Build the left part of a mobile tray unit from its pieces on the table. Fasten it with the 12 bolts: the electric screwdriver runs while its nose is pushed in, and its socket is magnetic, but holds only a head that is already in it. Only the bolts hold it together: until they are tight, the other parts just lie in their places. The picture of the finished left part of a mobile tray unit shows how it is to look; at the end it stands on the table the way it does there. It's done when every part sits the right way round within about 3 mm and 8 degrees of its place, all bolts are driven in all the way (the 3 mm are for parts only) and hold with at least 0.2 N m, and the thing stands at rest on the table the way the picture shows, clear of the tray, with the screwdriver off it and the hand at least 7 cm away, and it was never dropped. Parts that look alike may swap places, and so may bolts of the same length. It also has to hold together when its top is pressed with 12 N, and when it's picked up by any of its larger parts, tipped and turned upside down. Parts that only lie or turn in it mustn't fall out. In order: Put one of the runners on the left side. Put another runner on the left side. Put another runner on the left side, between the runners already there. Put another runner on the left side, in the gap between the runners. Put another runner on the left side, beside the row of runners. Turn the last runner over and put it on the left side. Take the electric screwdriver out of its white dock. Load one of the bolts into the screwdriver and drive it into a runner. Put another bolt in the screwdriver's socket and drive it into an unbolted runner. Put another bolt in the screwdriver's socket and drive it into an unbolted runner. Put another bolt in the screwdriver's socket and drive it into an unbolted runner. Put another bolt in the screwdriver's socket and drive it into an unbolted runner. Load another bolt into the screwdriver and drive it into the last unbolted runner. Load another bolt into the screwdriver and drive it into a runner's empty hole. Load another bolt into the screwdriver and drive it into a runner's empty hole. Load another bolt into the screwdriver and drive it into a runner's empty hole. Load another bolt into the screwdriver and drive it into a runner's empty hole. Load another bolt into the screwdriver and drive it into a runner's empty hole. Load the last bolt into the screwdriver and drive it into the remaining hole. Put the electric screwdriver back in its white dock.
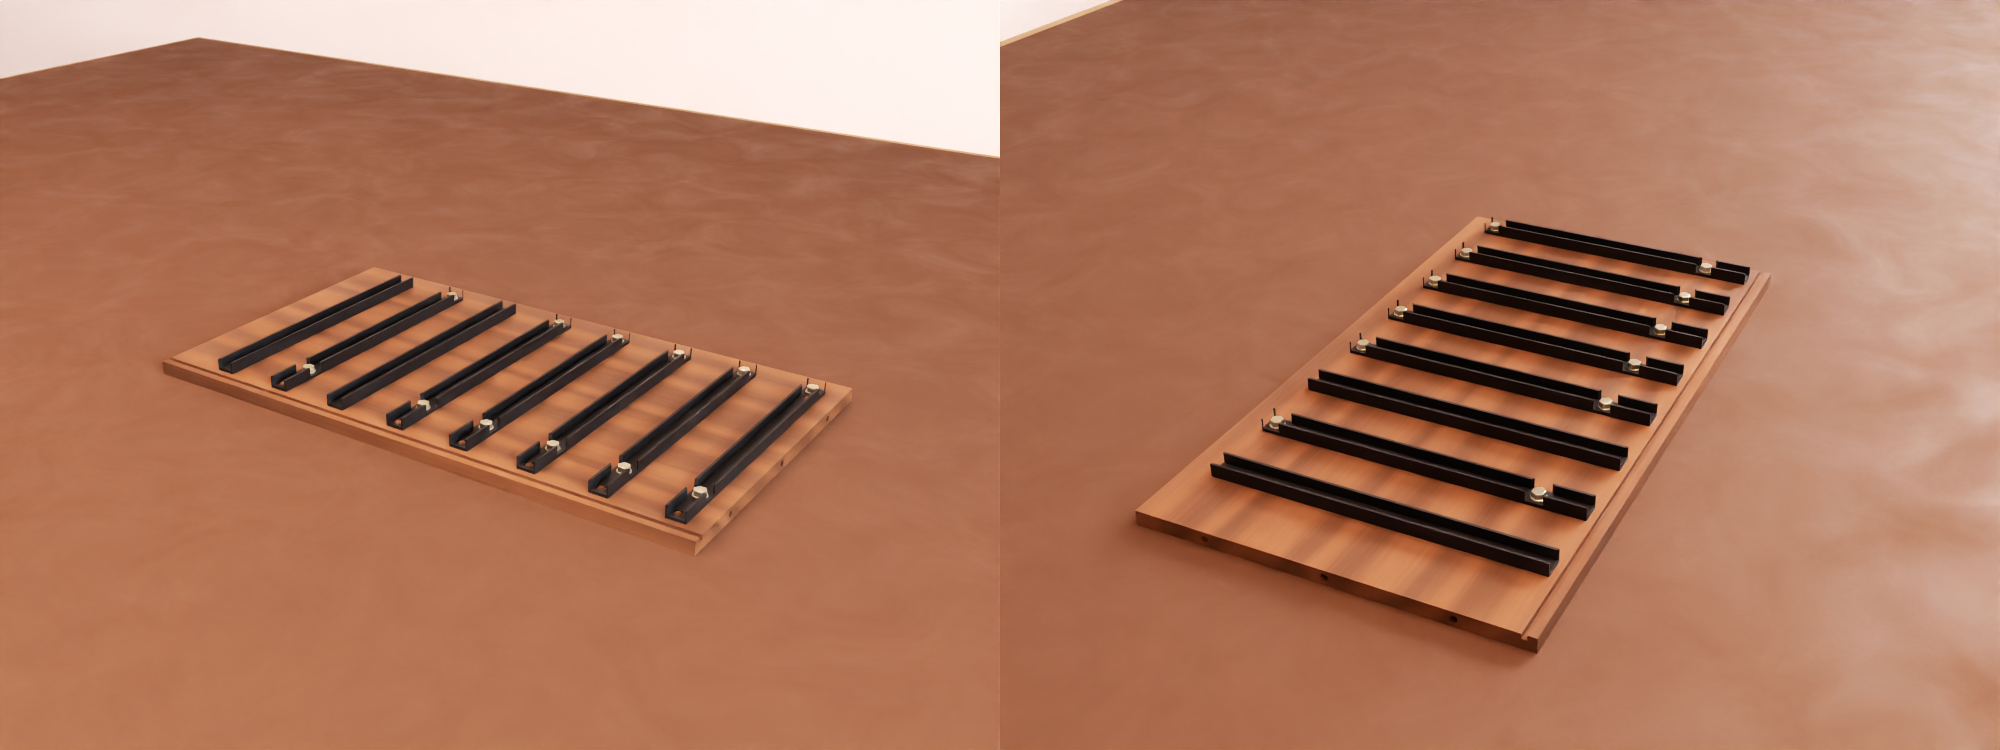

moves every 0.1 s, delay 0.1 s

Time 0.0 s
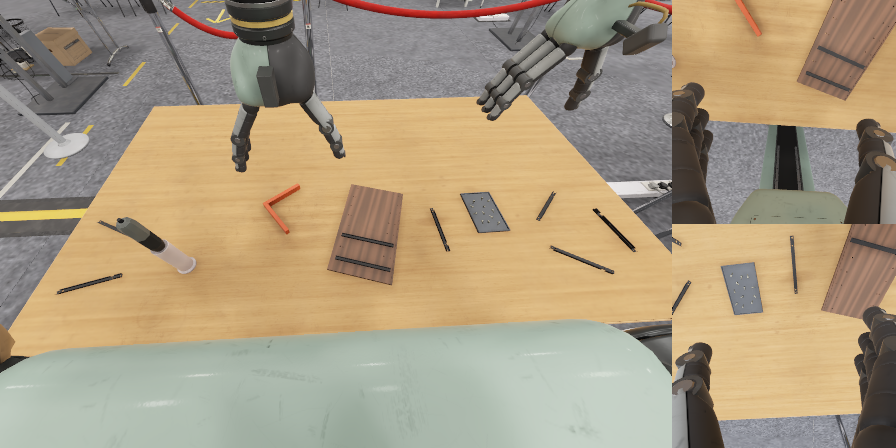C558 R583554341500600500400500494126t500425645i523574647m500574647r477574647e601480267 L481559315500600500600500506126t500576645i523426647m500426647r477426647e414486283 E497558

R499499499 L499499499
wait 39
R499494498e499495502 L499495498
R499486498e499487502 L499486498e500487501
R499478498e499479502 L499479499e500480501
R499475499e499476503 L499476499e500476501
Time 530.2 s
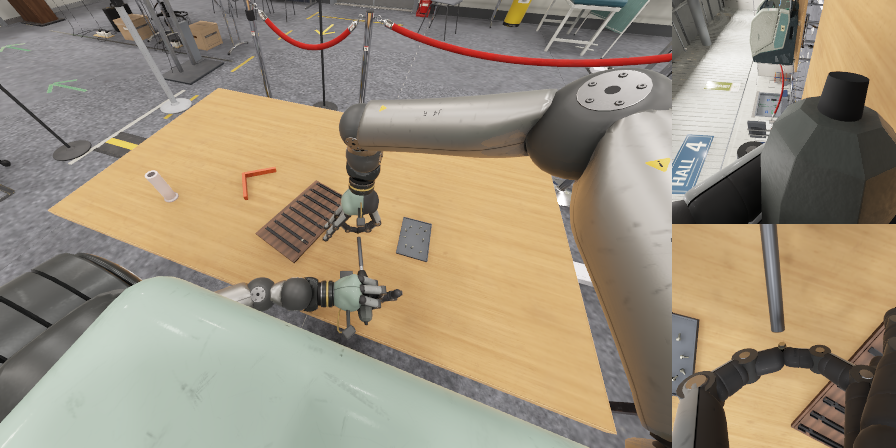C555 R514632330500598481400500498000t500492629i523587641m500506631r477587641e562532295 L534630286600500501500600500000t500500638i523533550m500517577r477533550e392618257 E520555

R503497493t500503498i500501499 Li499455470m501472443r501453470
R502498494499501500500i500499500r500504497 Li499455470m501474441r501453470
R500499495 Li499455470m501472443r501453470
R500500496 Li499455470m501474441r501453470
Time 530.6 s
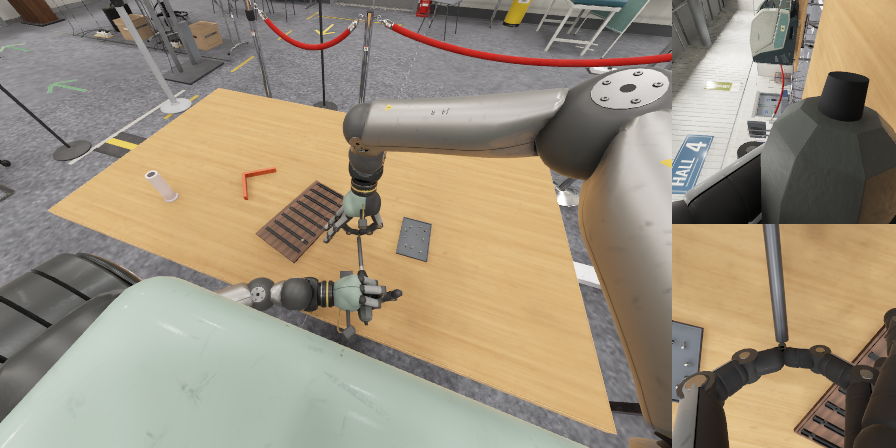C555 R514631328499598479400499500000t500492629i523587641m500506630r477590640e565532295 L534630286600500501500600500000t500500638i523533550m500517577r477533550e392618257 E520555

R500501497 Li499455470m501472443r501453470
R500502497501500500500 L501499500i499455470m501474441r501453470
R501502496502500500500 L501500500500500502500i499455470m501472443r501453470
R501501496504500500500 L500503500500500507500i499455470m501474441r501453470
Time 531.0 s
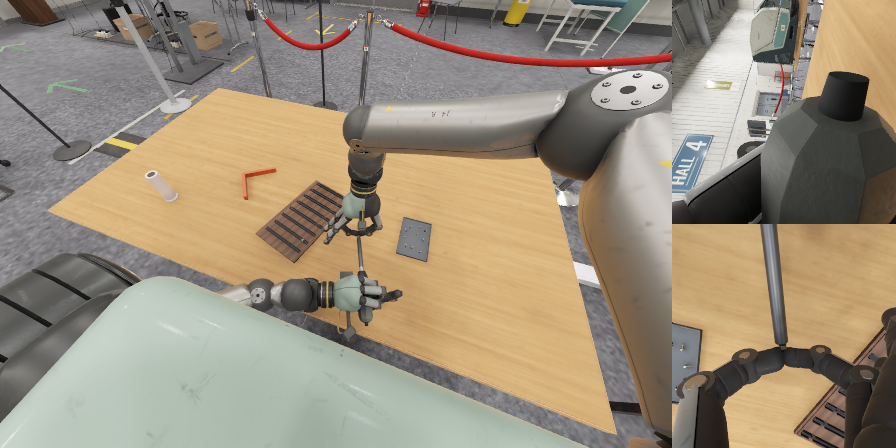C555 R514632327499598480400499500000t500492629i523586641m500506630r477590640e565532295 L534630286600500502500600500000t500500638i523533550m500517577r477533550e392618256 E520555

R501500496507500500500 L500505500501501512500i499455470m501472443r501453470
R501499496510500500500i500501500r500504497 L499507500501501516500i499455470m501474441r501453470
R501498496510500500500 L499509500500501519500i499455470m501472443r501453470
R501498497506500500500 L499510500500501520500i499455470m501474441r501453470
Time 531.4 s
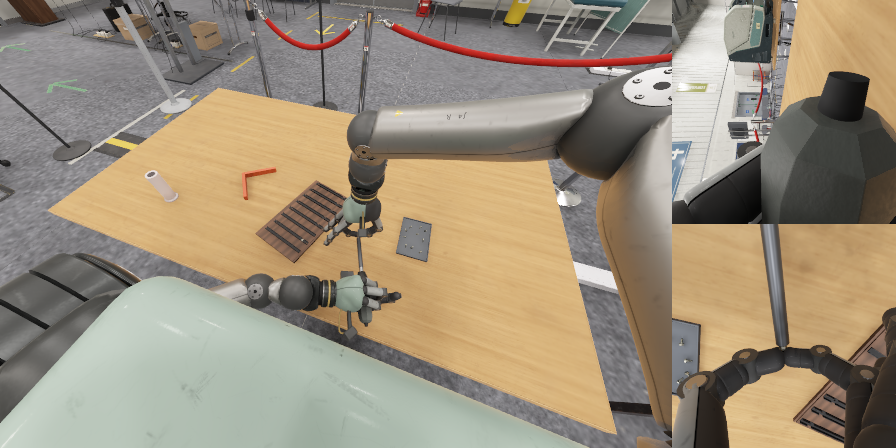C555 R514632327499600491400499500000t500492629i523587641m500506630r477590639e570531294 L534633286598518501482598500000t500500638i523533550m500517577r477533550e392617259 E520555

L498510500500501521500i499455470m501472443r501453470
Ri500500499 L497510500500501521500i499455470m501474441r501453470
R501499497 L496510500500501521500i499455470m501472443r501453470
R501499497 L495509500500501520500i499455470m501474441r501453470
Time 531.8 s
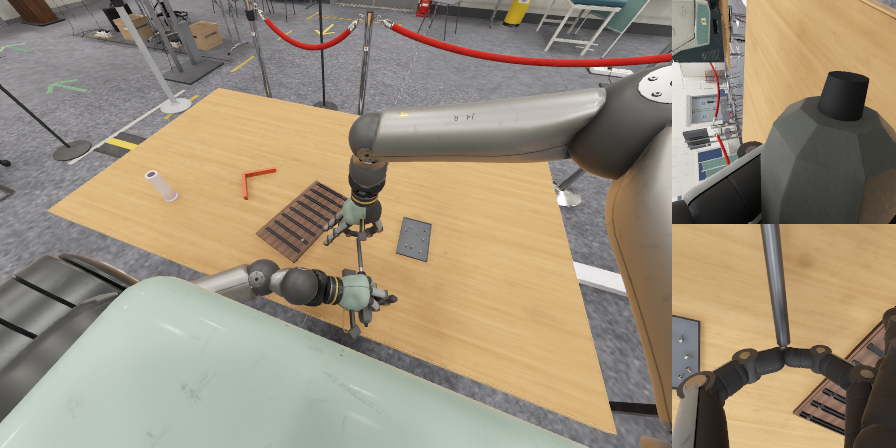C555 R514632327499600494400499500000t500492629i523586641m500506630r477590639e572530294 L533639286589545501455589499000t500500638i523533550m500517577r477533550e394618267 E520555

L495509500500501520500i499455470m501472443r501453470
L495509500500501521500i499455470m501473443r501453470
Ri500500501 L494509501500501521500t500483493i499455470m501473443r501453470
L493508501500501521500t500486494i499455470m501473443r501453470
